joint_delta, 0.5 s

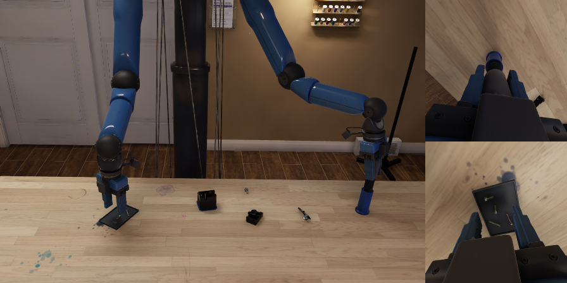R joints 1 23 57 0 -80 34, 568 -224 55, 1 0 -100, -57 -82 -1, 52. L joints 44 33 60 0 -81 0, 510 626 159, 15 15 -98, 69 -72 0, 38. Torso joints 781. Base. Camera 1616 54 877, -88 3 -48, 2 100 3

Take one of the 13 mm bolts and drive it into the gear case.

R504523449501523568470 L500501498500502500462 B500500500
